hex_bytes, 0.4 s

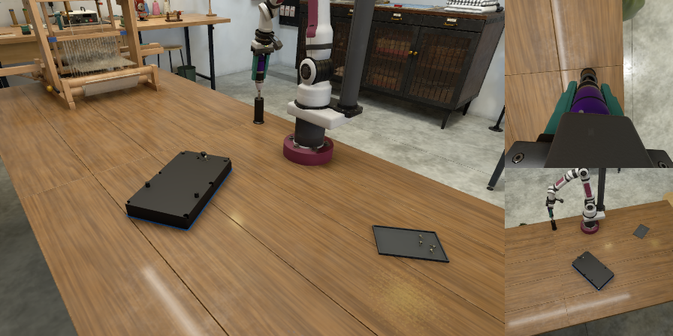R 29 344 1272, -11 98 18, 86 0 52, 34. Camera 538, 1 52 86, 100 -1 0

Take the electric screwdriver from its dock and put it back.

8B77EB4E7800800800FD9
